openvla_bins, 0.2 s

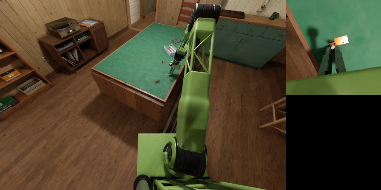R 311 -232 1135, -25 75 61, -76 -54 35, 10. Base. Head 0 54. Camera 799, 0 -59 -81

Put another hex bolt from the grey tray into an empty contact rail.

128 129 129 128 128 128 0 128 128 128 128 128
